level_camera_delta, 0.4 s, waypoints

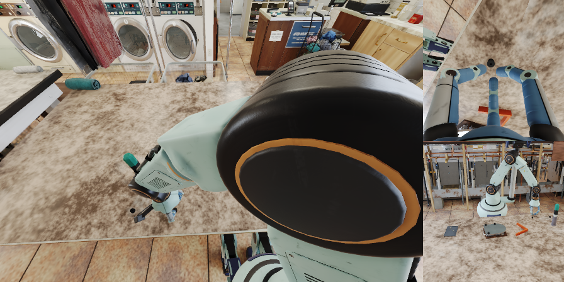R -152 586 142, 1 100 0, -26 0 96, 18, tips 0 -23 144, 12 7 143, -12 7 142. Base. Camera 639, 0 78 62, 100 0 0

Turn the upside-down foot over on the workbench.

R499503498500500500513t500499502i508504503m491505504 B500500500
